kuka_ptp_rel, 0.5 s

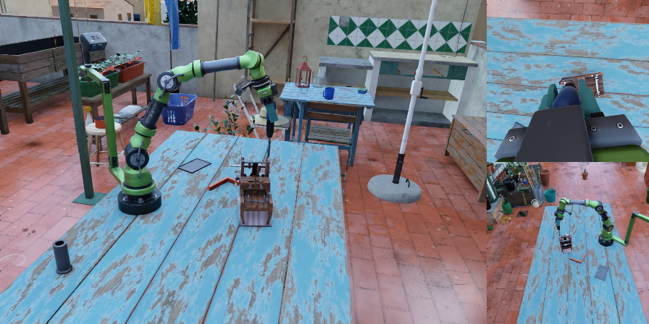R joints 15 21 -25 60 -17 95 -35, 436 -267 381, 32 -19 -93, -51 -86 0, 39. Camera -461 -1364 811, 53 75 -40, 83 -56 4

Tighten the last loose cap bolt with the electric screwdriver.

PTP_REL {A1 -0.01, A2 -0.02, A3 0.02, A4 0.33, A5 0.16, A6 -0.39, A7 0.12}
GRIP(0.2)
